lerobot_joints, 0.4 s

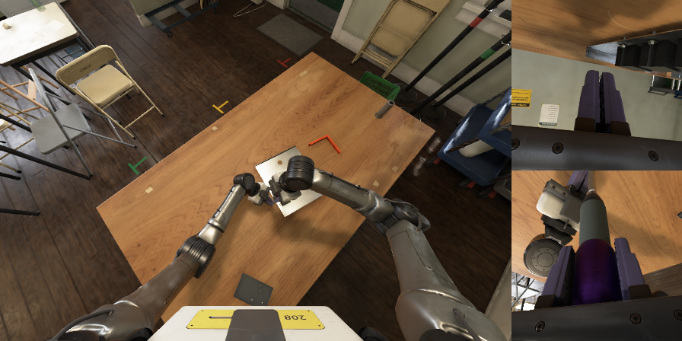R joints 38 33 -61 123 60 -96 145, 362 -79 280, -9 23 -97, -95 -33 1, 36. L joints 14 -4 -28 66 55 -86 80, 369 -66 71, -40 -68 -62, 86 -51 0, 2. Torso joints 520. Base. Head 0 69. Camera 216 0 883, 36 0 -93, 0 -100 0
{"right_j1.pos": 38.4, "right_j2.pos": 32.6, "right_j3.pos": -60.8, "right_j4.pos": 122.6, "right_j5.pos": 59.9, "right_j6.pos": -95.9, "right_j7.pos": 145.3, "right_grip.pos": 38, "left_j1.pos": 14.0, "left_j2.pos": -3.9, "left_j3.pos": -27.7, "left_j4.pos": 66.2, "left_j5.pos": 54.9, "left_j6.pos": -86.4, "left_j7.pos": 80.5, "left_grip.pos": 2, "t1.pos": 520.1, "forward.pos": 0.0, "left.pos": 0.0, "turn_left.pos": 0.0, "pan.pos": 0.1, "tilt.pos": 68.8}

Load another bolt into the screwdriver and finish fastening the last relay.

{"right_j1.pos": 38.2, "right_j2.pos": 32.6, "right_j3.pos": -60.9, "right_j4.pos": 122.4, "right_j5.pos": 59.7, "right_j6.pos": -95.7, "right_j7.pos": 145.1, "right_grip.pos": 0, "left_j1.pos": 14.0, "left_j2.pos": -3.9, "left_j3.pos": -27.7, "left_j4.pos": 66.1, "left_j5.pos": 54.9, "left_j6.pos": -86.4, "left_j7.pos": 80.5, "left_grip.pos": 0, "t1.pos": 520.2, "forward.pos": 0.0, "left.pos": 0.0, "turn_left.pos": 0.0, "pan.pos": 0.2, "tilt.pos": 68.8}
